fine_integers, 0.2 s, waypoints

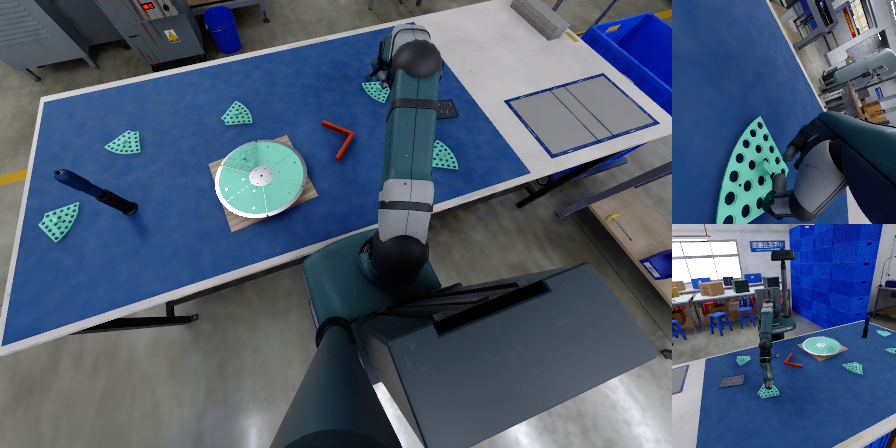R 752 -299 32, -1 -30 -95, 100 -3 0, 10, tips 17 27 105, 19 61 105, 6 44 72. Base. Camera -7 155 676, 34 -12 -93, -33 -95 0
75217,-29856,3248,20899,20338,-3216,968,1675,2749,10508,1853,6063,10478,638,4371,7219,0,0,0

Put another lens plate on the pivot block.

75219,-29806,3234,20911,20338,-3201,0,1732,3280,10353,1872,5825,10402,636,4372,7047,0,0,0
